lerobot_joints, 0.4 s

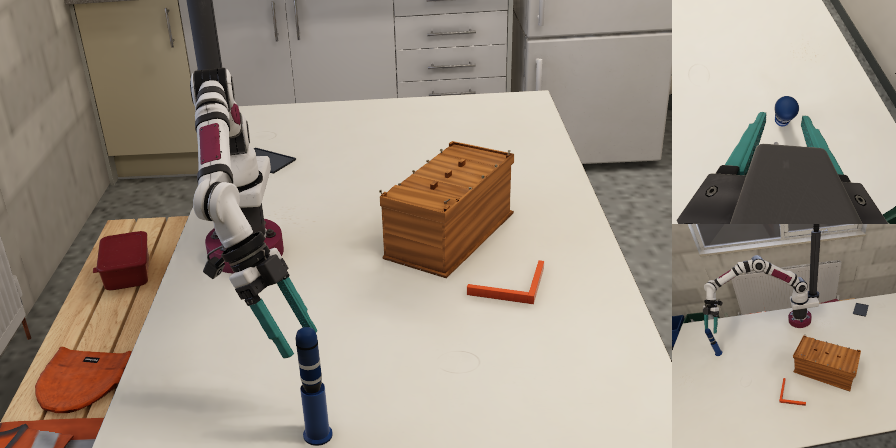R joints 81 47 65 13 61 -82, 187 -565 188, 43 -25 -86, -51 -86 0, 52. Camera 363 -1603 975, -8 87 -49, 100 5 -8
{"j1.pos": 80.7, "j2.pos": 46.7, "j3.pos": 65.1, "j4.pos": 13.0, "j5.pos": 60.8, "j6.pos": -81.6, "grip.pos": 65}

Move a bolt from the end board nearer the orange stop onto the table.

{"j1.pos": 81.4, "j2.pos": 39.0, "j3.pos": 60.5, "j4.pos": 6.3, "j5.pos": 79.5, "j6.pos": -74.4, "grip.pos": 22}
